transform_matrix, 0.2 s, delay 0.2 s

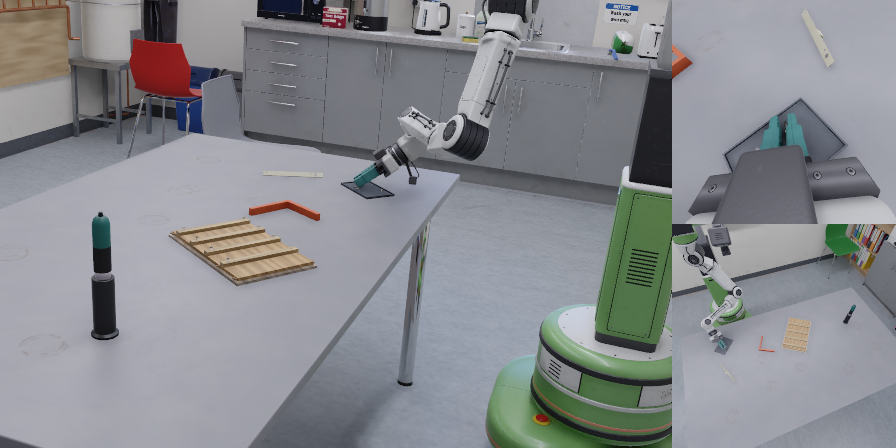R 710 -56 25, 73 28 -62, 35 -94 0, 12. Base. Camera 59 2062 682, 30 -89 -34, -94 -34 7
matrix: 0.583 0.353 0.732 0.710 0.221 -0.935 0.276 -0.056 0.782 0.001 -0.623 0.025; gripper: 0.012
base: 0.000 0.000 0.000

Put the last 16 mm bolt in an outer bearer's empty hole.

matrix: 0.584 0.352 0.732 0.709 0.221 -0.936 0.274 -0.057 0.781 0.002 -0.624 0.022
